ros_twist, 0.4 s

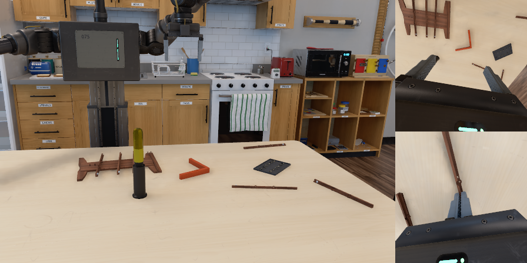R 562 -546 31, 1 0 -100, -94 -33 -1, 3. L 541 329 436, 0 0 -100, 0 100 0, 110. Base. Camera 1770 156 503, -95 18 -27, 18 98 2

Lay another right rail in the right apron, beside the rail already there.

right_twist: {linear: {x: -0.001, y: 0.001, z: 0.021}, angular: {x: 0.01, y: 0.02, z: 0.00}}
right_gripper: {position: 0.000}
left_twist: {linear: {x: 0.000, y: 0.000, z: 0.000}, angular: {x: 0.00, y: 0.00, z: 0.00}}
left_gripper: {position: 0.110}
cmd_vel: {linear: {x: 0.000, y: 0.000}, angular: {z: 0.000}}
